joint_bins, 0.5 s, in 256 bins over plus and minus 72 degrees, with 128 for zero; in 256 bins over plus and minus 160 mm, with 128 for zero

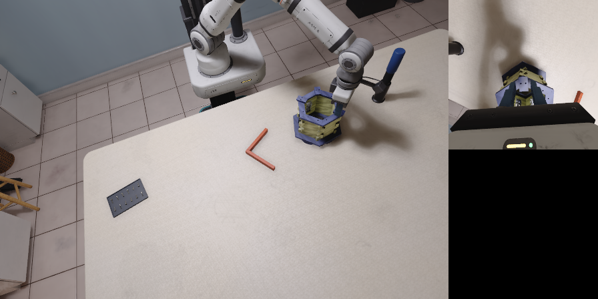R joints -36 35 85 0 60 -8, 547 351 156, 0 0 -100, 70 -72 0, 31. Torso joints 419. Base. Camera 1062 -42 937, -53 -2 -85, 23 96 -17

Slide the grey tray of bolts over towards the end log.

128 128 127 128 129 128 71 128 128 128 128
